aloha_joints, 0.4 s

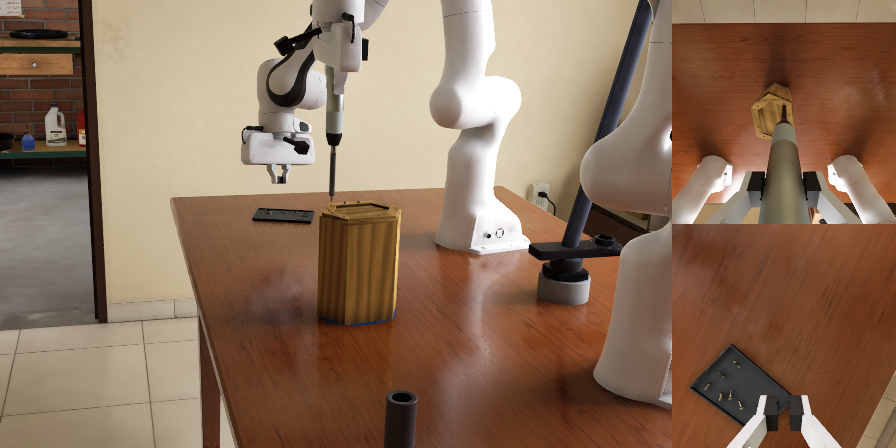R joints -61 13 31 139 13 40 22, 468 -561 118, -1 31 -95, 90 43 13, 8. L joints -54 -6 94 105 5 74 38, 477 -24 419, 1 0 -100, 0 -100 0, 31. Camera 859 1436 626, -25 -92 -29, -97 25 3
[-0.940, -0.100, 1.640, 1.832, 0.092, 1.295, 0.671, 0.39, -1.070, 0.229, 0.539, 2.431, 0.236, 0.699, 0.381, 0.11]

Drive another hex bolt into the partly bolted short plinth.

[-0.945, -0.103, 1.643, 1.829, 0.095, 1.300, 0.669, 0.27, -0.932, 0.391, 0.311, 2.360, -0.164, 0.446, 0.518, 0.12]
